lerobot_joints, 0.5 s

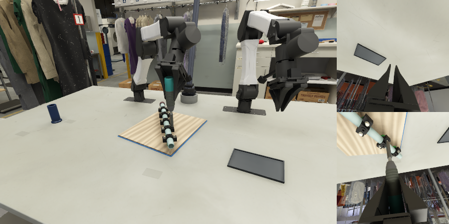R joints 52 39 45 71 122 46, 416 49 173, 64 -4 -77, 4 100 -3, 31. L joints -22 -14 116 53 88 -4, 313 402 128, 40 14 -91, -31 95 0, 12. Camera 971 268 381, -84 -35 -41, -37 93 -4
{"right_j1.pos": 51.7, "right_j2.pos": 38.7, "right_j3.pos": 44.7, "right_j4.pos": 71.4, "right_j5.pos": 121.8, "right_j6.pos": 46.0, "right_grip.pos": 41, "left_j1.pos": -22.5, "left_j2.pos": -13.8, "left_j3.pos": 116.1, "left_j4.pos": 52.7, "left_j5.pos": 88.4, "left_j6.pos": -3.8, "left_grip.pos": 16}

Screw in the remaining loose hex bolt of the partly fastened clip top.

{"right_j1.pos": 51.7, "right_j2.pos": 38.7, "right_j3.pos": 44.7, "right_j4.pos": 71.4, "right_j5.pos": 121.8, "right_j6.pos": 46.0, "right_grip.pos": 28, "left_j1.pos": -22.5, "left_j2.pos": -13.8, "left_j3.pos": 116.1, "left_j4.pos": 52.7, "left_j5.pos": 88.4, "left_j6.pos": -3.8, "left_grip.pos": 17}
